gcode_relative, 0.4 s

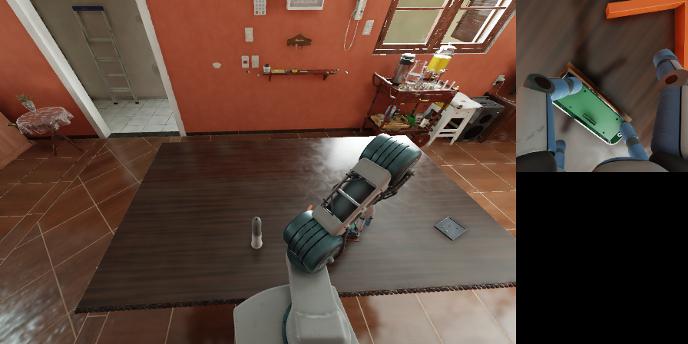R 413 -337 47, 7 20 -98, 97 -26 2, 86, tips 0 -52 157, 102 0 153, 0 54 158, -102 0 154. Base. Head -11 44. Camera 21 148 808, 70 -13 -70, -19 -98 0

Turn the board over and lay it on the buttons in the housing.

G91 G1 X-0.8 Y-0.5 Z-4.7 A0.0 B-0.1 C-0.1 S71.5
